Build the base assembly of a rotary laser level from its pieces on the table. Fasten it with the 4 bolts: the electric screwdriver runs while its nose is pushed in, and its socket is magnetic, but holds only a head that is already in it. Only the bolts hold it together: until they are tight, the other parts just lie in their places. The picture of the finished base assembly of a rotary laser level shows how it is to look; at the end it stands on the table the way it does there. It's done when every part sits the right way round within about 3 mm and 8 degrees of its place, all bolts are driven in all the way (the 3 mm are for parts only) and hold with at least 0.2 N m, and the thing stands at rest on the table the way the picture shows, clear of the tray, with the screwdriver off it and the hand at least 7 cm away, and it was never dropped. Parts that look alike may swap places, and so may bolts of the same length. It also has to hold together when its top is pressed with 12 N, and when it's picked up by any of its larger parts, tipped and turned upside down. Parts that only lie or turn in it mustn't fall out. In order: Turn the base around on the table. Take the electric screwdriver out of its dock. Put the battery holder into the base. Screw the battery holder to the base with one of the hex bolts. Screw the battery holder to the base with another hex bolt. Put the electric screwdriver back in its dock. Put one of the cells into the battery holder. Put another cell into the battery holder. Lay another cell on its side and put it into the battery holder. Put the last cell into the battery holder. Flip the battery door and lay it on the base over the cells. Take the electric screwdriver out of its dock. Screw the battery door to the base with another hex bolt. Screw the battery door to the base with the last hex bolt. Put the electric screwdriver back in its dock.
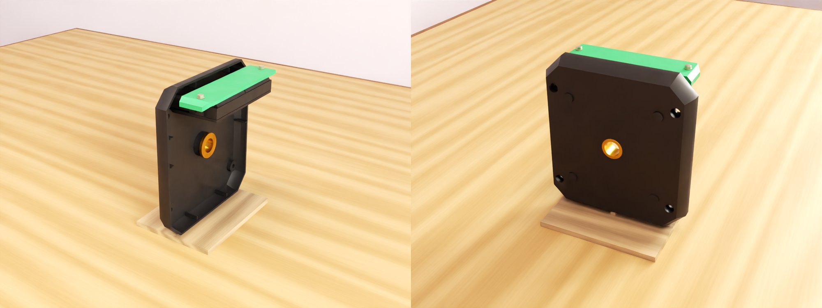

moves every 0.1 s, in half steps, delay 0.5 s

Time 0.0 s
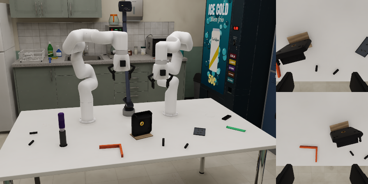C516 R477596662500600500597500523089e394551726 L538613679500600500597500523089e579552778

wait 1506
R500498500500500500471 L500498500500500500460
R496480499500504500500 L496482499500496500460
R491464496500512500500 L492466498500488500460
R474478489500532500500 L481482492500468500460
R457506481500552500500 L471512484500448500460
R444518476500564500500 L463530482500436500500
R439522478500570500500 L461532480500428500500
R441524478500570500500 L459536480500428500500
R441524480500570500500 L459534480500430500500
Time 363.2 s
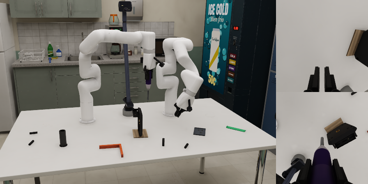C516 R520598689500600500453500411035e420552721 L571660678457590501414460468008e566550764

L568530495512444480500
L558534497509454484500
L546538495507464487500
L525542497504482493500
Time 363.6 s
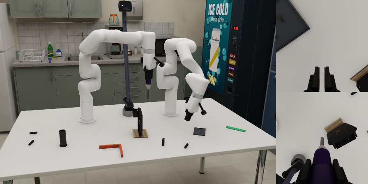C516 R520598689500600500453500411035e420552721 L588667676470596502433481428008e569551757

L508542500
L500526500500500498500
hold
hold
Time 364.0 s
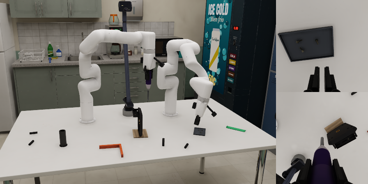C516 R520598689500600500453500412035e420552721 L603673675483599503467497406008e574552750

hold
hold
hold
hold
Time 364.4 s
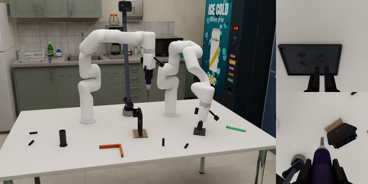C516 R520598689500600500453500411035e420552721 L607681675486599504475500403008e577554744

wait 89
L500502500500498500500
L500512502500490500500
L500524502500482500500
L498526502500486500500
L500516500
L500510500
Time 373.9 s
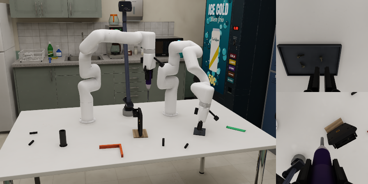C516 R520598689500600500453500411035e420552721 L606681674486599504475500403008e577554744

L500508500
hold
hold
L500500498
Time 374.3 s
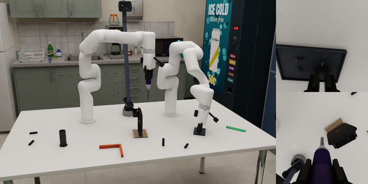C516 R520598689500600500453500411035e420552721 L606686675486599502484500401008e578555741

L502502500
L502504500
hold
L502502500500500500492
hold
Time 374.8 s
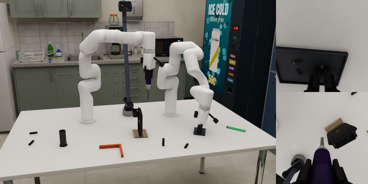C516 R520598689500600500453500412035e420552721 L606687675486599502484500401008e578555741

hold
L500502500
hold
hold
hold
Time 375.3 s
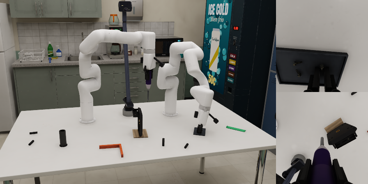C516 R520598689500600500453500411035e420552721 L607687675486599502484500401006e578555740

hold
hold
hold
hold
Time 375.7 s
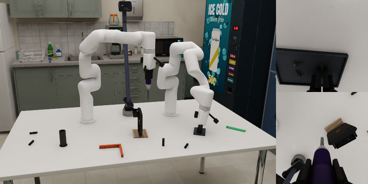C516 R520598689500600500453500412035e420552721 L607687675486599502484500401002e578555740

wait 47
R502498500 L500500500
R514500501 L498482500
R526504501500498500500 L494460501500504502500
R528510502 L484452501496520507500
R527512499 L468462508495538515500
R516516501 L455472509492550519500
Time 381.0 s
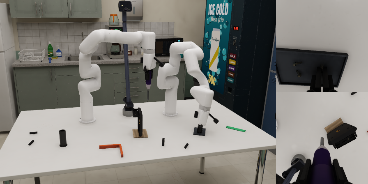C516 R520598689500600500453500412035e420552721 L607687675486599502484500401002e578555740

R506516501 L449478510490554520500
R500510500 L449482510487554522500
L451484510485554524500
L451484510483554523500
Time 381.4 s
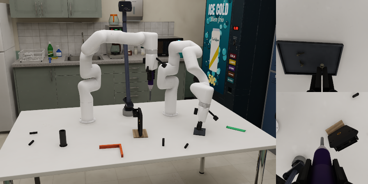C516 R524599689499600500454500411035e423553718 L605681675484599502477498403002e576553745

L447482510481554525500
L447482510479554524500
L449482510477552524500
L449482510474550525500
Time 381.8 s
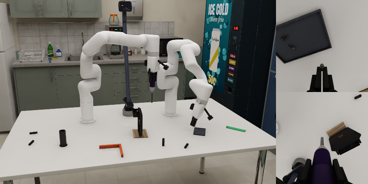C516 R526603689500600500454500411035e425553717 L594675677471596503442485420002e573552750

L451480509472550525500
L449480510471550525500
L449480508467548524500
L449482510467544524500
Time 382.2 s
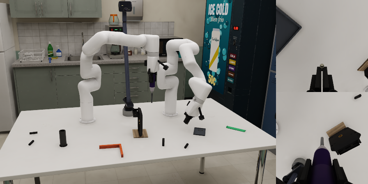C516 R526603689500600500454500411035e424553718 L583672679456590505420464452002e572551752

L449482508466542526500
L449482508464542525500
L451480509462540525500
L449478510458540526500
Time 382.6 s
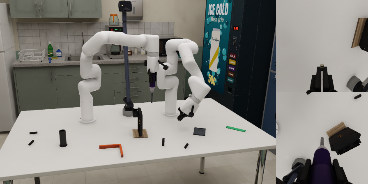C516 R526603689500600500454500411035e424553718 L572667681443582506418443495002e571551754

L449480510458538526500
L449482510458536526500
L451482509456534526500
L451482509454532525500
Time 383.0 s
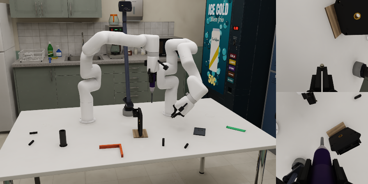C516 R526603689500600500454500411035e424553718 L561663683431572507434434536002e570551754

L451480510454530525500
L451480510454528525500
L456482507454524523500
L458484508459520520500
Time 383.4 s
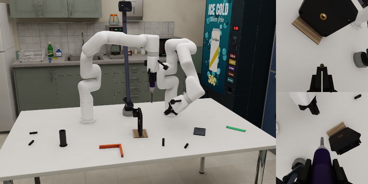C516 R526603689500600500454500411035e424553718 L549659685420560508463442572002e570551755

L464488509465516520500
L470490506470512516500
L479492504477508512500
L487494502486506507500
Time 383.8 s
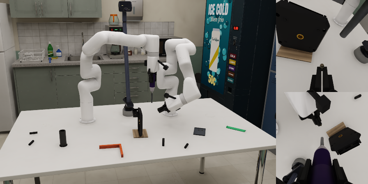C516 R526603689500600500454500411035e424553718 L537654687411545508494471596002e569551754

hold
hold
L500500498
hold
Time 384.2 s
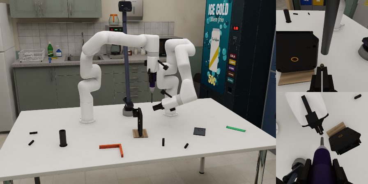C516 R526603689500600500454500411035e424553718 L530652689407536508507494600002e569551754

hold
hold
hold
hold
hold
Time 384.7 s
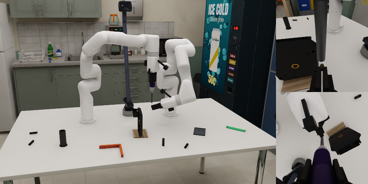C516 R526603689500600500454500411035e424553718 L529651689406534509510500600002e569551753

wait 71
R498502502
R498510502
R498514500
R498514500
R498510500 L500498500
R498510502500498500500
R500506502500468500500
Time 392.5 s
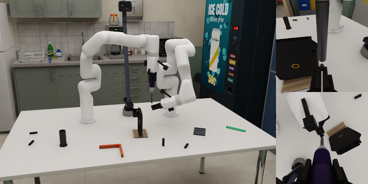C516 R526603689500600500454500411035e424553718 L529651689406534509509500600002e569551753

R500502502500426500500
R500502502500402500500
R500500502500398500500
R500500502500458500500
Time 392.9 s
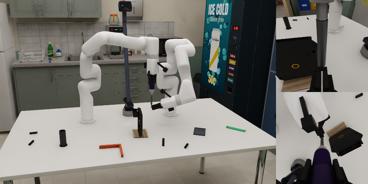C516 R526607689500600500454500411035e423553718 L529651689406534509509500600002e569551753

R500500498502544500500
R498500498502592500500
R500502500500604502500
R498502502500606502500
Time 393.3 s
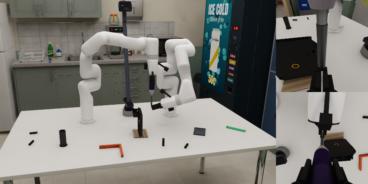C516 R526607689500600500509500400035e423552719 L529651689406534509509500600002e569551753

R498502500502604500500
R498500498502592500500
R500500500500576502500
R500500502500520502500
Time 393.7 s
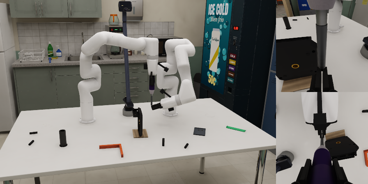C516 R526607689501600500476500403035e423552719 L528651689406534509510500600002e569551753

R500502500502446500500
R500502500502436500500
R500502502500470502500
R500502502500494502500
